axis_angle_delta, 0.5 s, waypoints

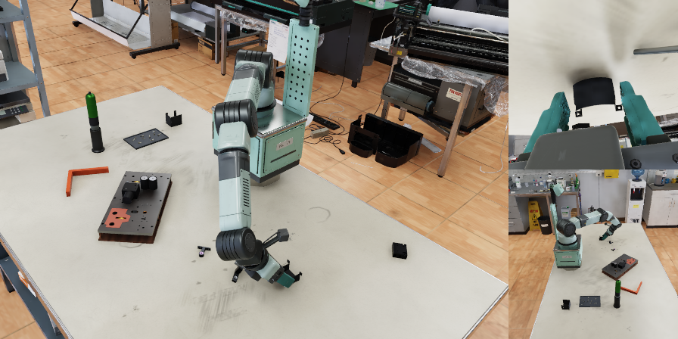R 311 439 29, -64 10 -76, -15 -99 0, 58. Camera 1001 1020 933, -59 -60 -54, -74 68 5

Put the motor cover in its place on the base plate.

position: -0.7 0.0 -0.7; rotation: -0.07 0.07 0.99 0.5; gripper: 5.7
